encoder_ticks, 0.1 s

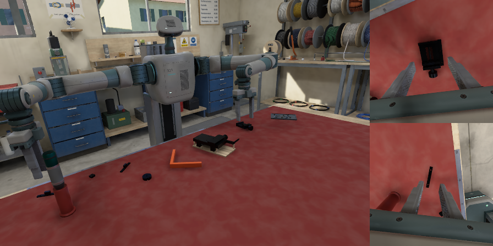R joints 100 91 -96 76 -90 94 -84, 416 -783 98, -1 1 -100, -94 35 1, 38. L joints 92 50 -96 132 -96 85 -109, 470 214 62, 8 -1 -100, 20 98 0, 80. Torso joints 581. Base. Camera 1245 -705 481, -79 51 -35, 57 82 -7
3183,3079,956,2912,1019,3118,1093,38,3098,2617,959,3555,954,3010,812,80,581,0,0,2048

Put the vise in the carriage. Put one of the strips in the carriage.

3147,3077,934,2889,1029,3059,1104,38,3098,2617,959,3554,954,3010,812,80,581,0,0,2048
